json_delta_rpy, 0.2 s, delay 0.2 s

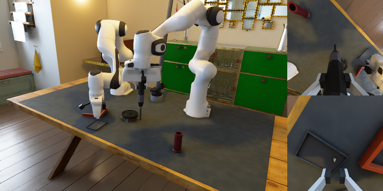R 570 -98 52, 0 0 -100, -72 -69 1, 15. L 530 196 291, 0 -1 -100, 64 -77 1, 32. Camera 1394 772 633, -79 -51 -35, -55 83 3

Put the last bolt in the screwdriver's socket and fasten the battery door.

{"right": {"position": {"x": -0.5, "y": -0.1, "z": -2.0}, "rotation": {"roll": 0.0, "pitch": 0.1, "yaw": -0.2}, "grip": 0.15}, "left": {"grip": 0.00}}
